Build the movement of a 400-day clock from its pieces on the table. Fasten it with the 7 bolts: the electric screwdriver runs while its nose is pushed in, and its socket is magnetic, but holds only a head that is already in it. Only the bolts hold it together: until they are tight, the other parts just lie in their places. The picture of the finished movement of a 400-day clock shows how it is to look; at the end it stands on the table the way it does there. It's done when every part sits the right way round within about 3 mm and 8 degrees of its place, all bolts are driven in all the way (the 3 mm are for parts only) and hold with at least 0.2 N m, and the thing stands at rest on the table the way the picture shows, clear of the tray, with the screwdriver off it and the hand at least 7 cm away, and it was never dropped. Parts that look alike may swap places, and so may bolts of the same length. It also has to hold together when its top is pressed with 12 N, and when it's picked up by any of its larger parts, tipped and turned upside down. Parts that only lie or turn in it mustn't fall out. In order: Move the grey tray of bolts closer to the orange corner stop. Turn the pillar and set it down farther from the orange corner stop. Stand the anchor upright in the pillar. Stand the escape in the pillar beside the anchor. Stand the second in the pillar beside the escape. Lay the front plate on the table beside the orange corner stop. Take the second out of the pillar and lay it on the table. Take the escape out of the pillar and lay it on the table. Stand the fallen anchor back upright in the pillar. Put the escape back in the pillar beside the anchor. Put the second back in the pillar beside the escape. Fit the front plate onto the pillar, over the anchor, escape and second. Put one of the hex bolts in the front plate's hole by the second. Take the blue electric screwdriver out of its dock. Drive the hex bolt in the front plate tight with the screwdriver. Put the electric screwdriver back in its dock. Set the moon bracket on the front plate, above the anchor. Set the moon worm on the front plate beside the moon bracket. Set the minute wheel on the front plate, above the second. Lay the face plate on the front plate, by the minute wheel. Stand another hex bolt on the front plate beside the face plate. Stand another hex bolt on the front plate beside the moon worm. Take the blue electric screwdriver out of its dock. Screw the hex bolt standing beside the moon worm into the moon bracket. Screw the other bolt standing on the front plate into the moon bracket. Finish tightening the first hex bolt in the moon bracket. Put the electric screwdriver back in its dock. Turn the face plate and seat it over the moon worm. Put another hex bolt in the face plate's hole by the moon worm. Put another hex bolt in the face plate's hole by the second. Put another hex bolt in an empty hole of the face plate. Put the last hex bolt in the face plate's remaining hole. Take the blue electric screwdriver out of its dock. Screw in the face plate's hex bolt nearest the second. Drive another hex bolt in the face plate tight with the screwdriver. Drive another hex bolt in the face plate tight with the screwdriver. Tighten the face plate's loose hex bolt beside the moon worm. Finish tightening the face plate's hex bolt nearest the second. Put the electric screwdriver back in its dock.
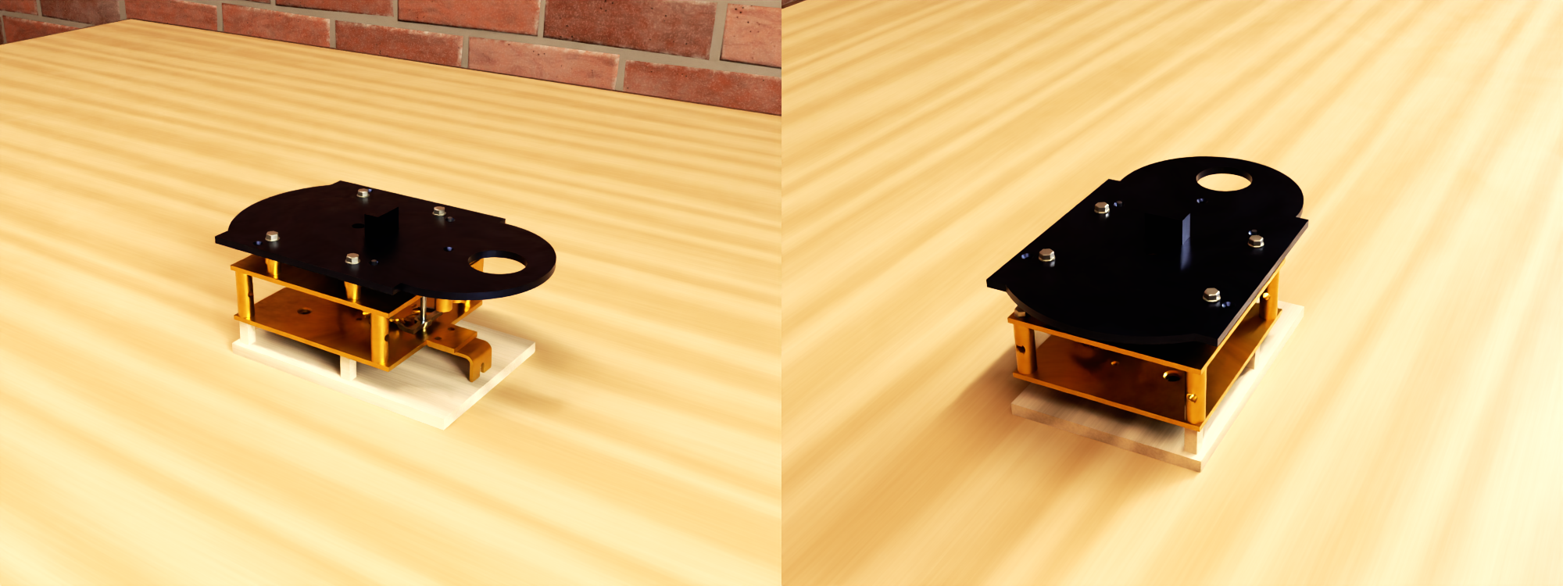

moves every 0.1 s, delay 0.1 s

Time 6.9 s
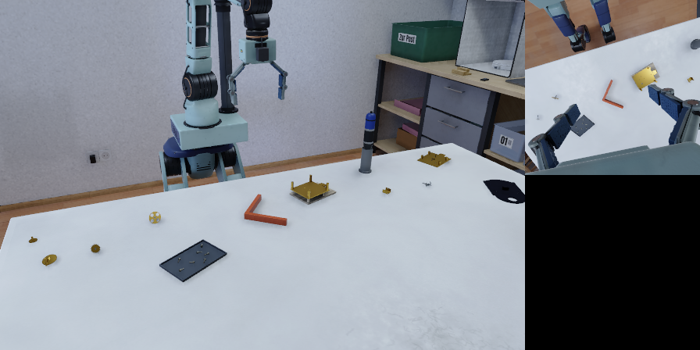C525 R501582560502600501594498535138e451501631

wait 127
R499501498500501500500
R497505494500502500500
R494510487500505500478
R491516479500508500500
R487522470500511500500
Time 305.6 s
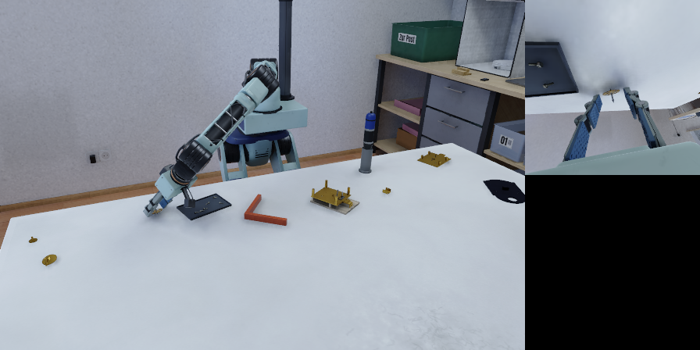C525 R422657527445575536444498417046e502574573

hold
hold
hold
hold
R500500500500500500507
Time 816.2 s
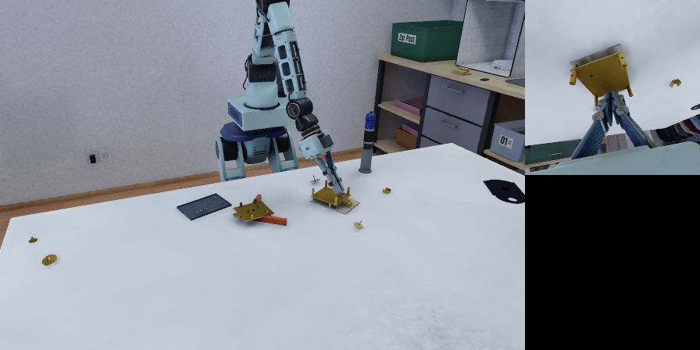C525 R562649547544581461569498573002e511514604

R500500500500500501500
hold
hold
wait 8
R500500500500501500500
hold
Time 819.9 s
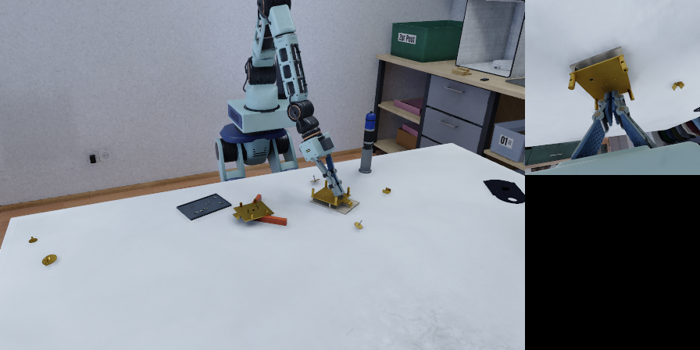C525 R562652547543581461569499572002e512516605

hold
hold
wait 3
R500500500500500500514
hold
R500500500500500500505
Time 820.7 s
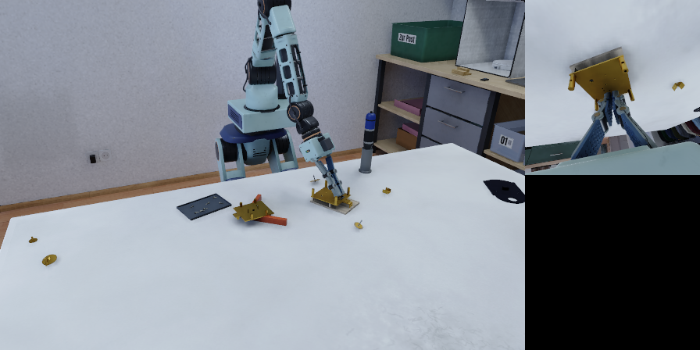C525 R562652547543581460569499572011e513516605

hold
R500500500500500500495
hold
hold
hold
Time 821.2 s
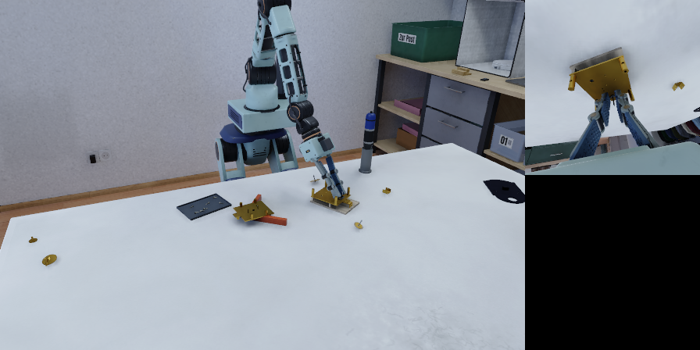C525 R562652547543581460569499572013e513516605

hold
R500498500
R500495500
R500490500
R500486500
R501484500
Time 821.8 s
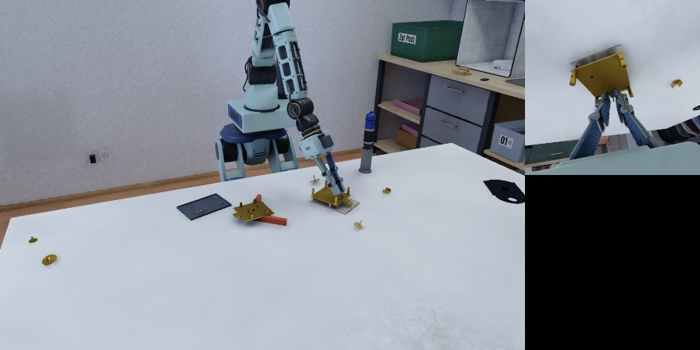C525 R562650547543581460569499572013e511515606

R500484499
R500487500
R500491500
hold
hold
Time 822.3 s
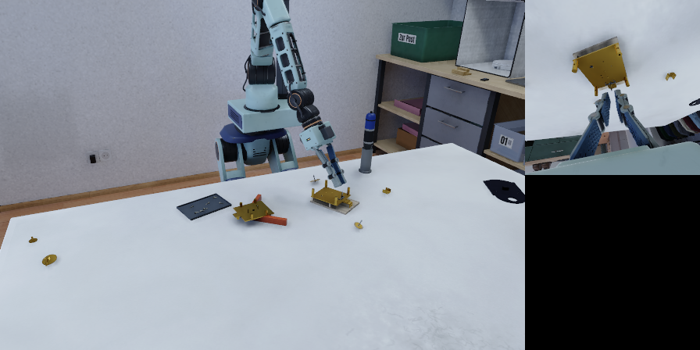C525 R562642547543581460569499572013e507510610

hold
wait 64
R502499498500499500500
R506497496499498499500
R513494491499498497500
R522492486499496494500
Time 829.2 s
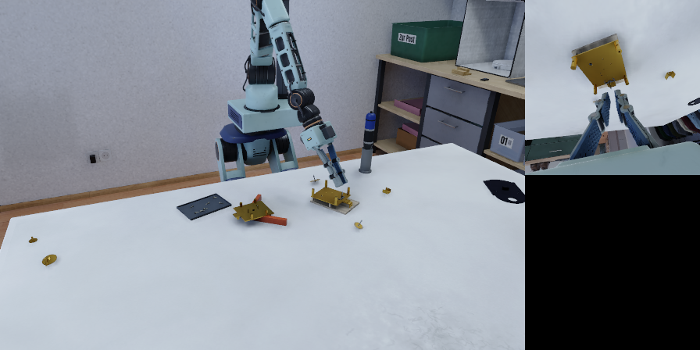C525 R563642546544581460568499573013e506511610

R529490482499494493527
R536488478499492492500
R542486479500490491500
R543486481502489491500
R542487483504487492500e450575460
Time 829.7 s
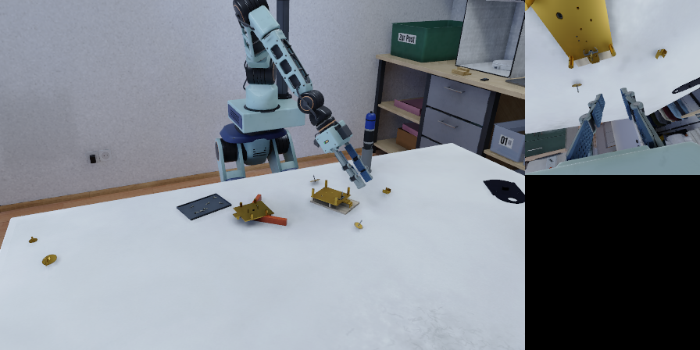C525 R580636537558574466558492581040e492523598

R540491486506485496500
R532498489510484501500
R520507492513484508500
R503515491513488514500
R488519488511493520500
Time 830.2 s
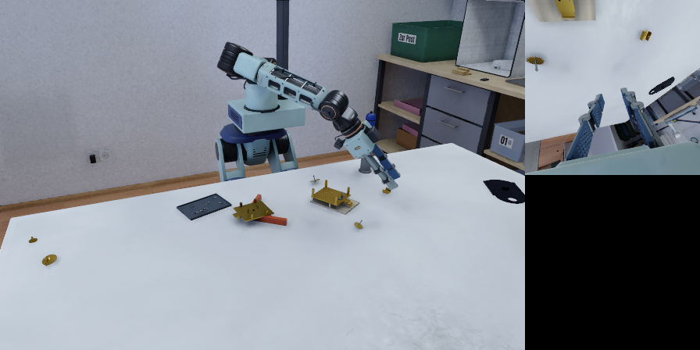C525 R598633529563577496534477591040e484559580

R474518484508498525500
R466514479504503526500
R463509476500506525500
R462507474498509524500
R466507476496509521500
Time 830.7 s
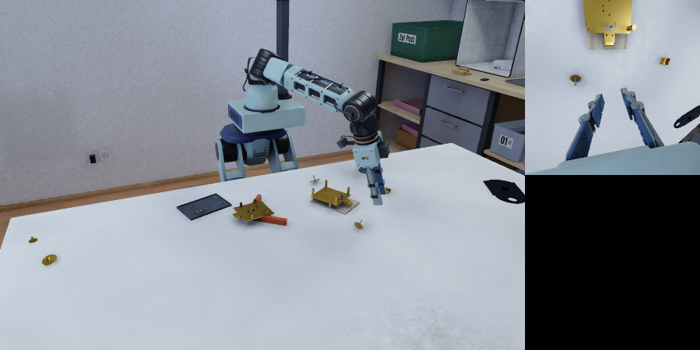C525 R587641521531595510540478589040e509562578

R472509480496508517500
R480512485496506512500
R489516491497504507500
R495514495498502503500
R499510498
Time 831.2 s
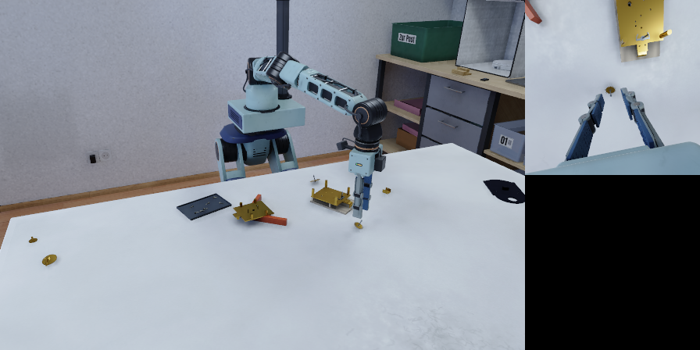C525 R573647511502600503556496583040e521565579

R500506499
hold
hold
hold
hold
hold
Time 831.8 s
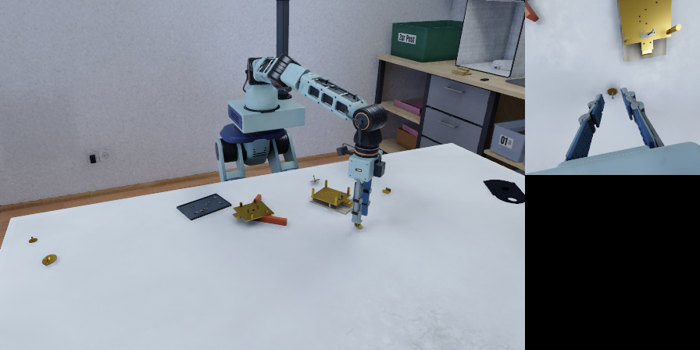C525 R573650511501600502556497583040e521567578

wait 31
R500501500500501500500
R500504500500502500500
R500507501500504500500e496505499
R500510500500505500500
R500511500499505500500
R501511500499503500500
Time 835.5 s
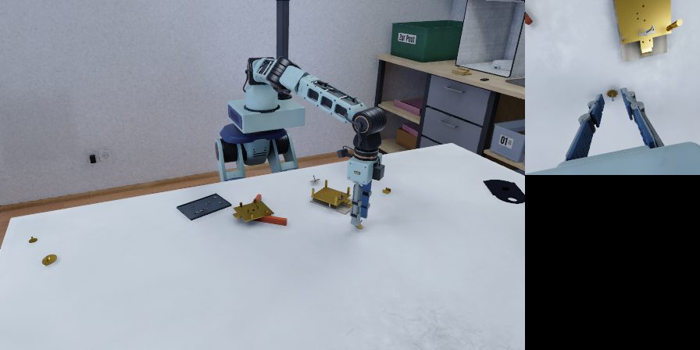C525 R573653511501600502560497580040e521569578

R500509500
R500506500500501499500
hold
R500500500500500500500
hold
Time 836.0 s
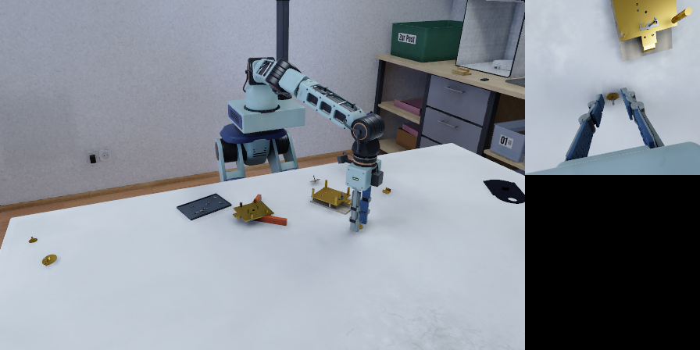C525 R573657511502600501563498578040e520570578

hold
hold
R500500500500500500474
hold
hold
hold
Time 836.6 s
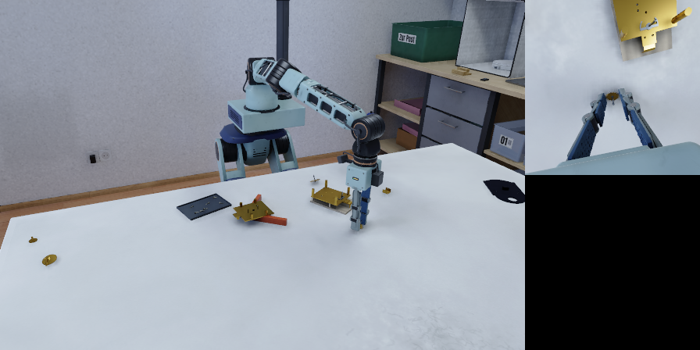C525 R573657511502600502563498578028e520570578

hold
hold
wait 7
R500498500
R500495500
R497488502
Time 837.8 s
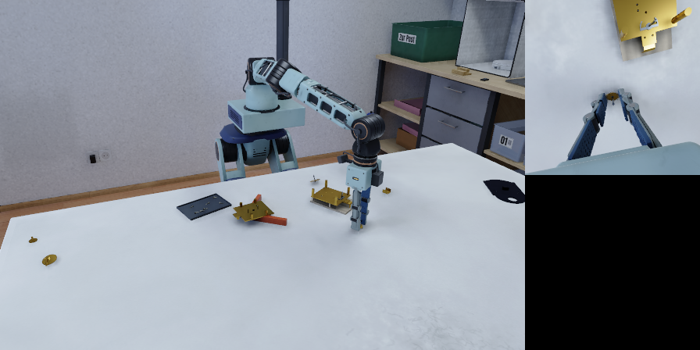C525 R573657511502600502563498578028e520570578

R494481505500501500500
R488474510500503500500
R482469516501504500500
R476469522501505500500
R471471526501506500500e461462511
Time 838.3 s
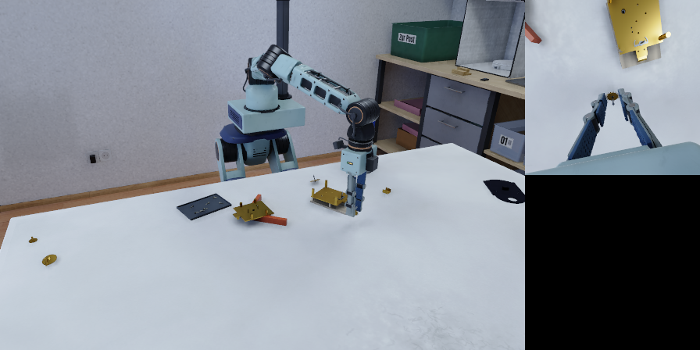C525 R569647514502600501565498576028e511557579

R467476528501507500500
R464481530502507500500
R463488533502507500500
R462496533501508500500e465473522
R461503533501508500500
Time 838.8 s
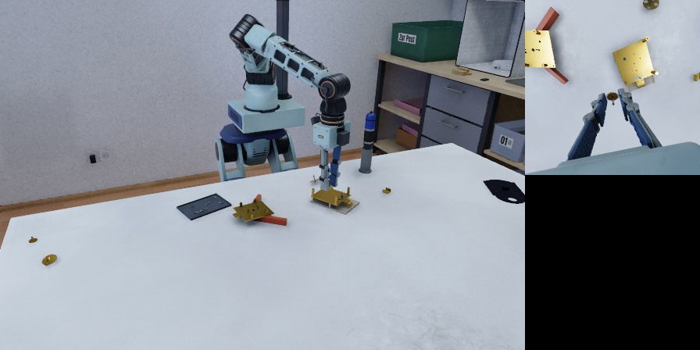C525 R550634530502600501574498567028e491537588

R463509533502508500500
R465516531502507500500
R467523529501507500500e479491514
R471528526501506500500
R475531523500505500500
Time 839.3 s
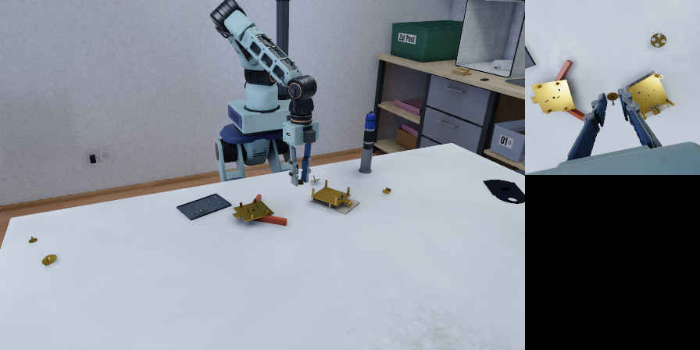C525 R532639546502600501583497556028e476526599

R481529518500504500500
R486524512500503501500e494506498
R492518507501502501500
R496511503
R499505501500500500500
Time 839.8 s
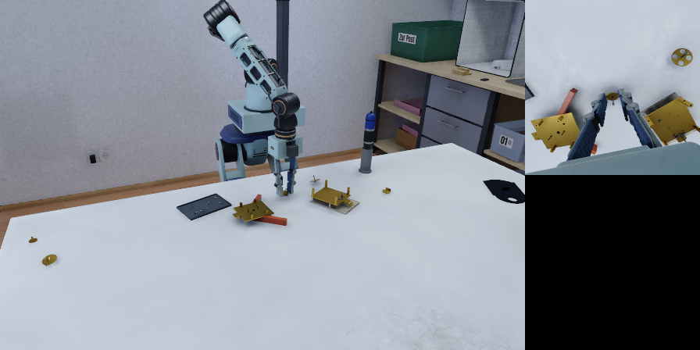C525 R521655556502600501587498549028e471528600

hold
hold
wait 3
R500501500
R499503500
R499504500
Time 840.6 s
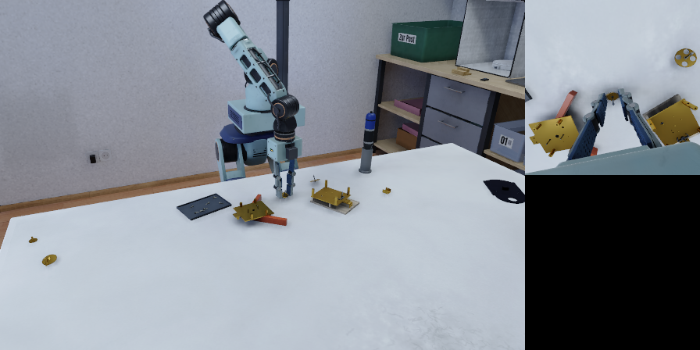C525 R521656556502600501587498549028e472529599

R500503500
R500500500
hold
hold
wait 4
R500500500500500500515
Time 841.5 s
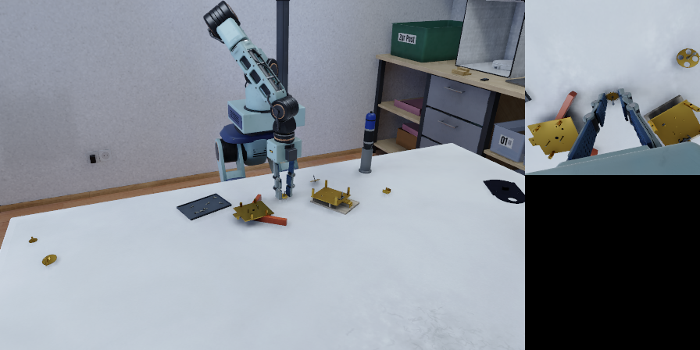C525 R521657556502600501587498549028e472529599

R500500500500500500505
hold
hold
hold
hold
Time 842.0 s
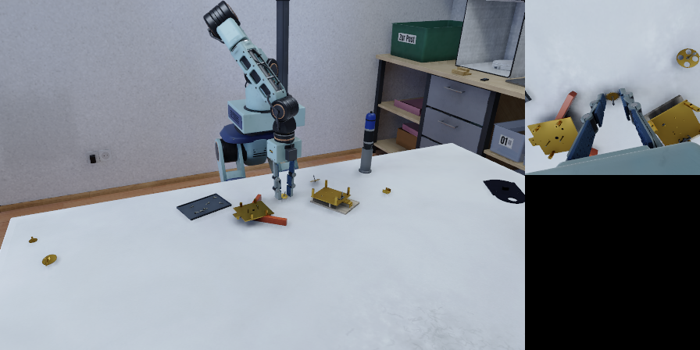C525 R521657556502600501587498549033e472529599

R501500500500500500507
hold
R500500500
hold
hold
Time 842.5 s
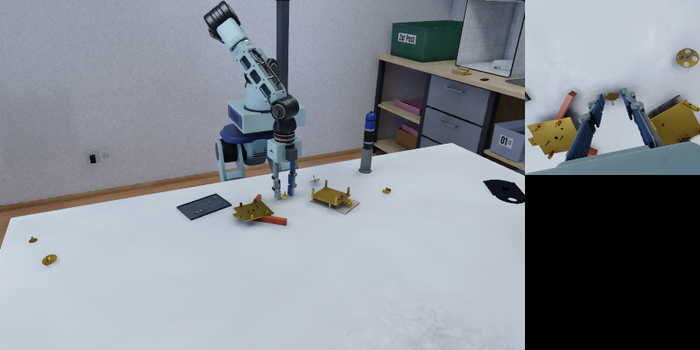C525 R521657556502600501587498549040e472529599

R500498500
R500495500
R500491500
R500489500
R500487501
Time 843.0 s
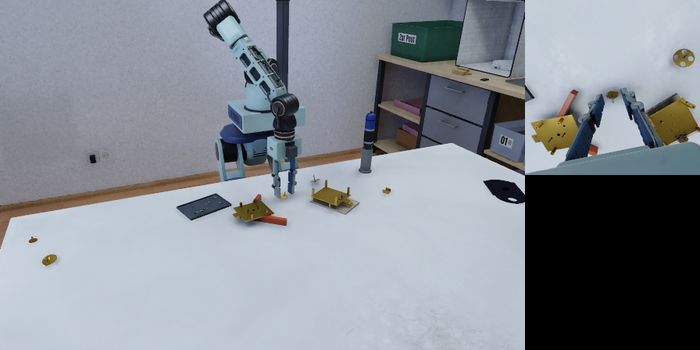C525 R521654556502600501587498549040e472528600

R500489501
R500491500
R500495499
hold
R500500500
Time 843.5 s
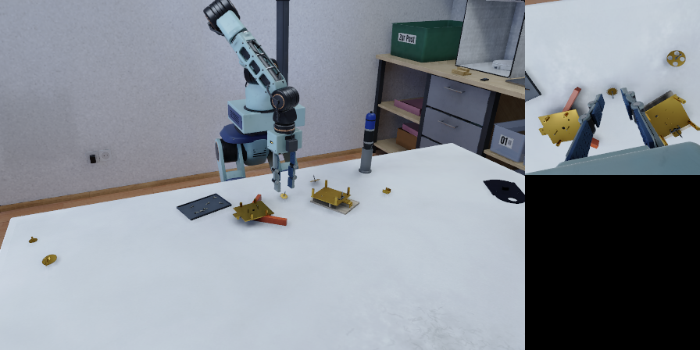C525 R521650556502600501587498549040e471525603

hold
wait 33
R500500499501500500475
R501499498503500502500
R503499495506500504500
R504499492510500507500
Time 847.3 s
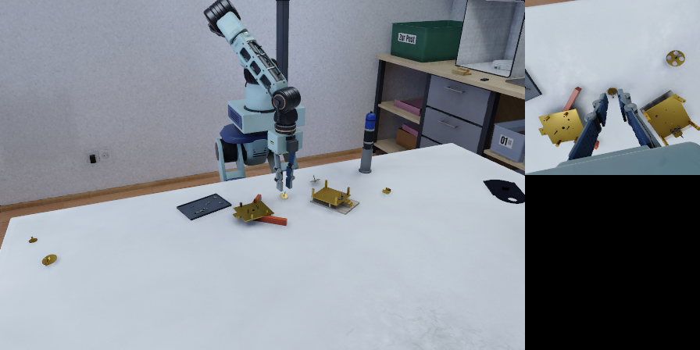C525 R521649556501600503587497549023e472526602

R505499490514500508500
R506499490515501509500
R505499492514501508500e523529475
R504499494510500506500
R502499497506500504500
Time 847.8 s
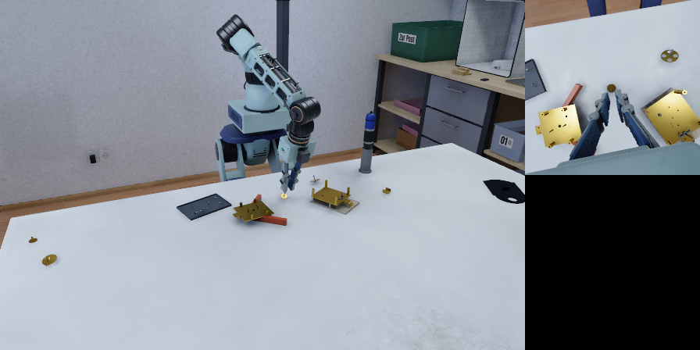C525 R524648551487595529588498548015e482539589

R501500499
hold
hold
hold
hold
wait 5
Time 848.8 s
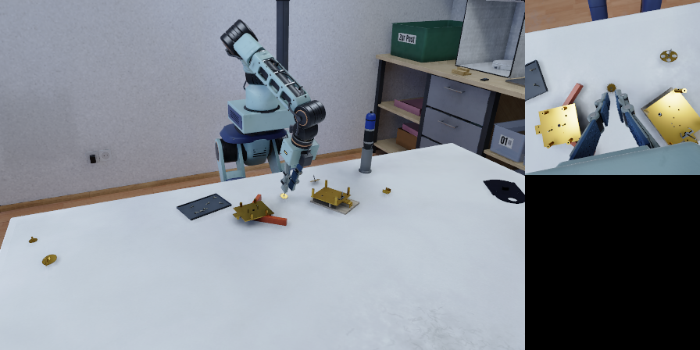C525 R525648550484593532588498548015e485542586

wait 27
R500495500499499499500
R499490501497499498521
R498480503493499496500
R498472505489498493500e478466527
R498469506486497491500
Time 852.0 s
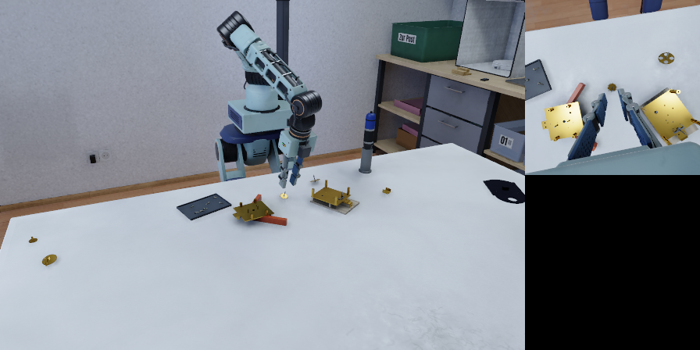C525 R524644551487595527587498549028e483536590

R497472506485496490500
R498480505488497492500
R499489504491498494500
R500497502
R499499501499500499500
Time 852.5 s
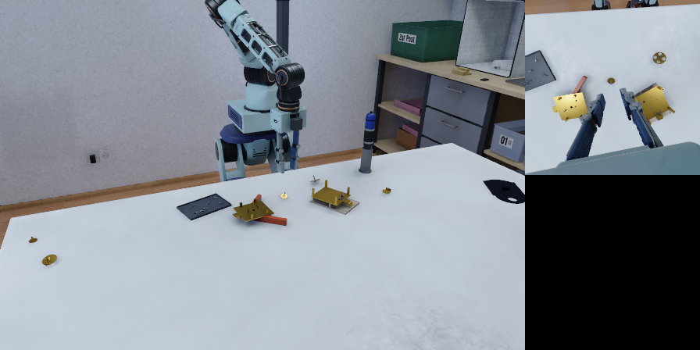C525 R523631554501600502584498554036e472519608

hold
R500500500
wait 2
R501500500
B500499500
R502500501 B500498500
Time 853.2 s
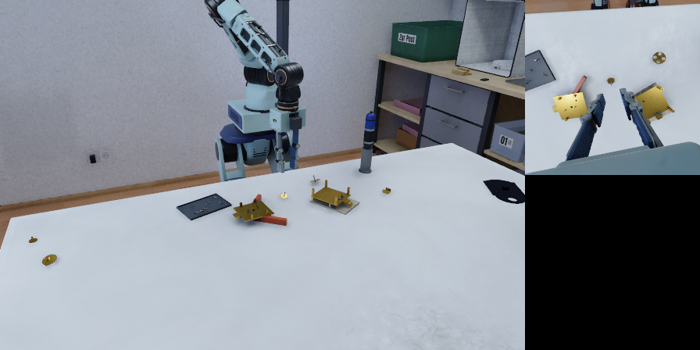C525 R523631554502600502584498554036e472518609

R502500501 B500497500
R504500501 B500496500
R504500502 B500496500
R504500502 B500495500
R505500502 B500495500
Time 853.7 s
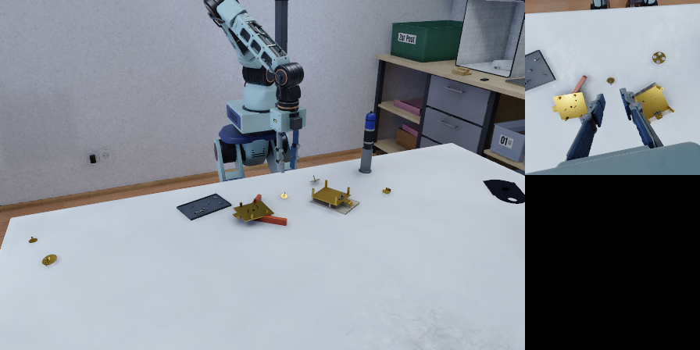C525 R523631554502600502584498554036e471518608

R506500502 B500494500
R506500502 B500494500
R507500503 B500493500
R507500503 B500492500
R508500503 B500491500
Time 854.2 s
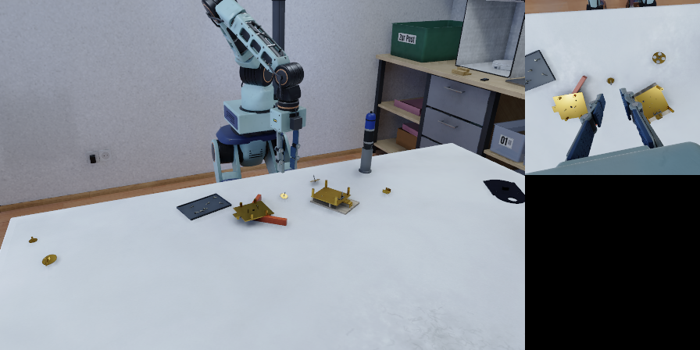C525 R523631554501600502584498554036e470517607

R509500503e502502498 B500491500
R509500503 B500490500
R509500503 B500490500
R510500504 B500489500
R511500504 B500489500
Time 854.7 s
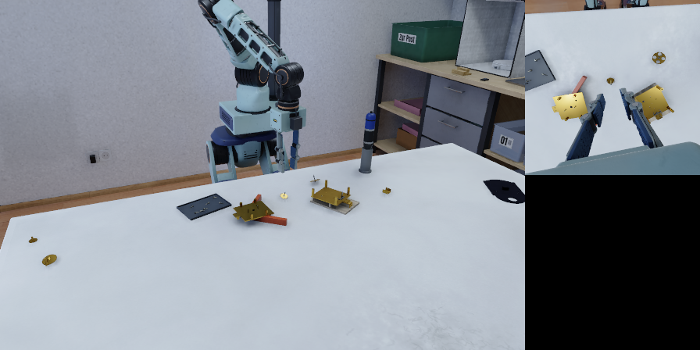C525 R523631554501600502584498554036e467518604

R512500504 B500488500
R511500504 B500488500
R511500504 B500487500
R513500505 B500487500
R513500505 B500486500
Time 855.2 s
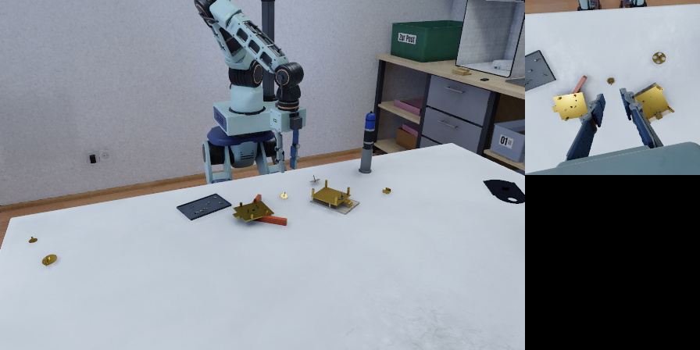C525 R523631554501600502584498554036e465517601

R514500505 B500486500
R514500505 B500486500
R514500505e505502496 B500485500
R514500505 B500484500
R514500505 B500484500
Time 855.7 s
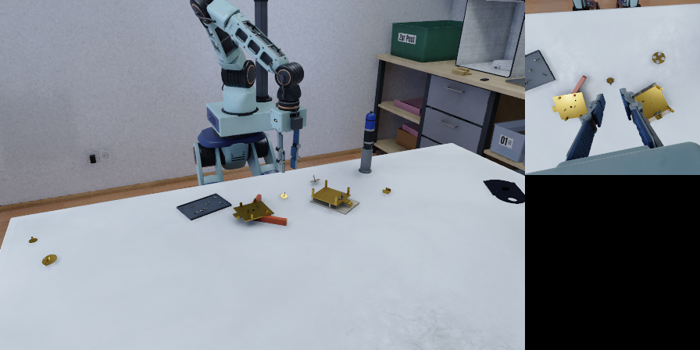C525 R523631554501600501584498554036e462517597

R515500506 B500485500
R515500506 B500484500
R515500506 B500484500
R516500506 B500483500
R516500506 B500483500
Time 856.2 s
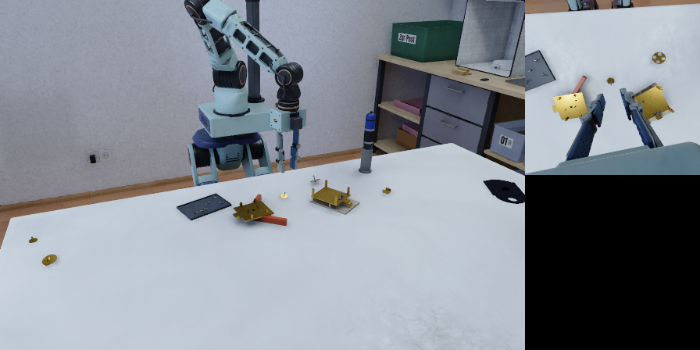C525 R523631554501600502584498554036e458517592

R516500506 B500483500
R516500506 B500483500
R515500506e507503496 B500483500
R517500507 B500483500
R516500506 B500482500
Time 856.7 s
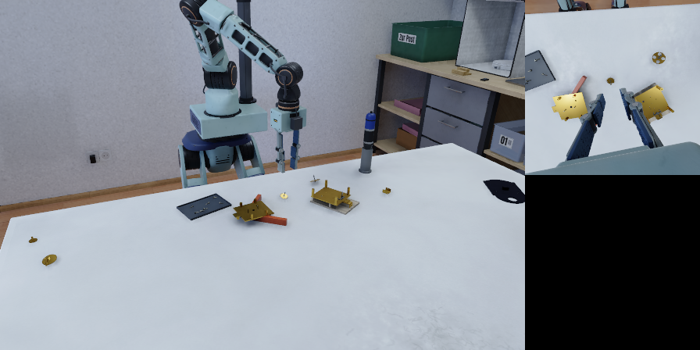C525 R523631554501600502584498554036e455518587

R517500506 B500482500
R516500506 B500483500
R517500506 B500483500
R516500506 B500483501
R516500506 B500482501
